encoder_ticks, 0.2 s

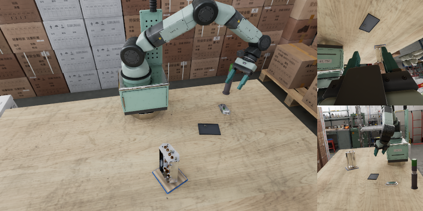R joints -74 52 10 73 -29 87 -28, 174 440 242, 29 -53 -80, 87 49 -1, 58. Camera 904 -67 800, -75 13 -65, 18 98 -1
1207,2642,2160,2882,1724,3043,1733,58

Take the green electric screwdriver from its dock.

1186,2631,2195,2877,1745,3003,1739,58
